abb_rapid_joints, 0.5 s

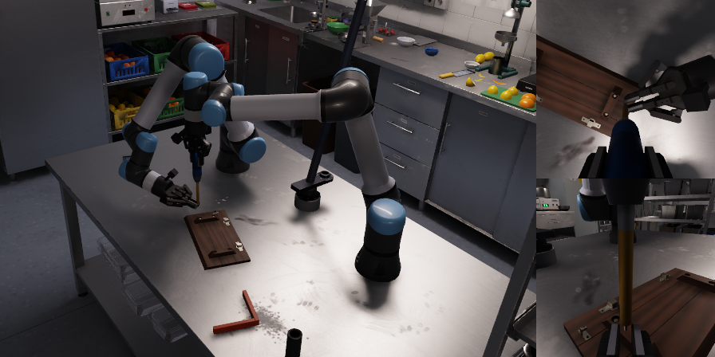R joints -10 27 118 77 42 16, 418 -167 827, -49 84 -25, 87 50 0, 10. L joints 47 23 76 98 90 55, 407 -148 1018, -1 1 -100, 13 -99 -1, 32. Camera 1267 1269 1892, -56 -67 -50, -79 62 5
T_ROB_R: MoveAbsJ [-10.2,27.3,117.6,76.6,42.5,16.5], vmax, fine, tool0;
T_ROB_R: g_MoveTo 10.0;
T_ROB_L: MoveAbsJ [47.0,22.7,75.6,98.3,89.9,54.6], vmax, fine, tool0;
T_ROB_L: g_MoveTo 32.4;

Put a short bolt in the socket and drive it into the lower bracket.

T_ROB_R: MoveAbsJ [-10.9,25.2,118.3,81.4,44.7,21.0], vmax, fine, tool0;
T_ROB_L: MoveAbsJ [48.7,20.1,81.6,101.6,89.9,56.3], vmax, fine, tool0;
T_ROB_L: g_MoveTo 22.6;
